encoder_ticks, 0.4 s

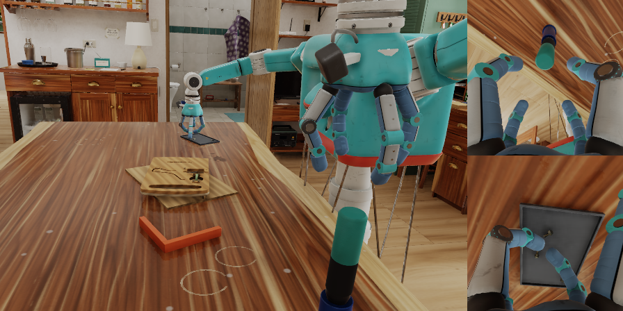R joints 46 77 -58 76 -91 73 13, 459 -549 783, 0 0 -100, -100 9 0, 8, tips 0 -10 111, 96 0 109, 0 11 111, -92 0 112. L joints 74 118 -68 97 -68 99 1, 297 599 1052, -9 -3 -100, 100 3 -9, 69, tips 0 42 123, 42 0 123, 0 -41 123, -41 0 123. Torso joints 396. Base. Camera 477 953 1166, -12 -95 -30, -99 12 5
2572,2925,1394,2916,1008,2875,2201,8,0,-10,111,96,0,109,0,11,111,-92,0,112,2888,3385,1270,3149,1275,3172,2056,69,0,42,123,42,0,123,0,-41,123,-41,0,123,396,0,0,2048

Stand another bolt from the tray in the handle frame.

2560,2903,1388,2884,1001,2855,2180,8,0,-10,111,96,0,109,0,11,111,-96,0,108,2888,3383,1271,3148,1274,3175,2057,69,0,42,123,42,0,123,0,-42,123,-41,0,123,396,0,0,2048
